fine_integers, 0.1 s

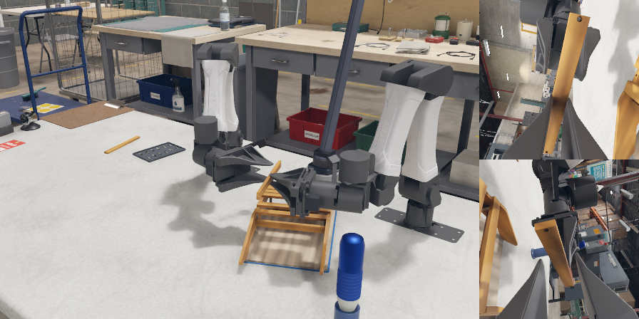R 312 38 157, 17 99 0, 2 0 100, 36. L 336 73 156, 36 -93 -1, -2 0 -100, 15. Camera 1151 657 618, -71 -59 -38, -64 77 -2
31195,3753,15698,2040,21378,21412,3610,33619,7282,15650,-3920,20296,-20246,1516

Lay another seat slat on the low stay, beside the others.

31193,3753,15697,2038,21354,21410,3394,33626,7281,15659,-3912,20281,-20241,516
